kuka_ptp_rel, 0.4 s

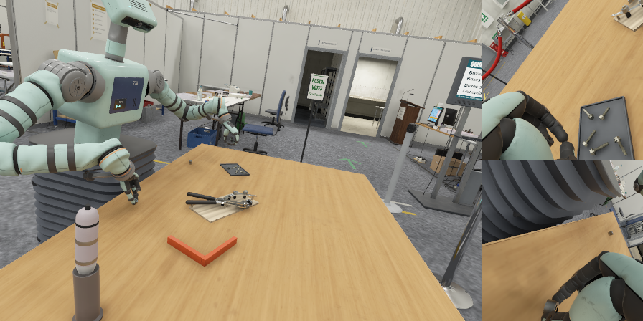R joints -3 61 -11 133 104 -77 -52, 295 -230 23, 24 6 -97, -23 97 0, 5, tips 13 27 105, 13 51 106, 5 37 56. L joints 19 58 -5 125 78 -92 51, 463 300 113, 0 0 -100, -97 25 0, 0, tips 15 -32 90, 15 -47 91, 6 -37 62. Torso joints 205. Base. Camera 739 -944 449, -16 94 -30, 97 21 14

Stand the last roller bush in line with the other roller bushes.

R: PTP_REL {A1 15.57, A2 3.43, A3 -11.86, A4 -7.37, A5 12.51, A6 -9.63, A7 14.08}
R: GRIP(0.0)
L: PTP_REL {A1 -0.16, A2 -0.04, A3 0.06, A4 -0.04, A5 -0.09, A6 0.13, A7 -0.17}
